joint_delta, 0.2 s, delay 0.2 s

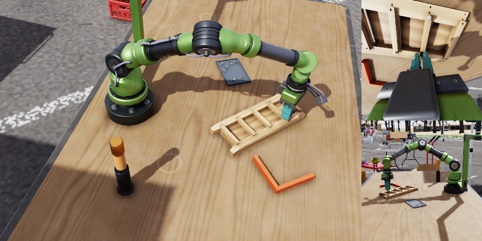R joints 15 56 40 70 -57 78 -151, 533 62 49, 0 0 -100, 41 91 0, 11. Camera 374 -795 888, -16 65 -74, 97 24 1

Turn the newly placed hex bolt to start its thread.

R500500500500500500500495
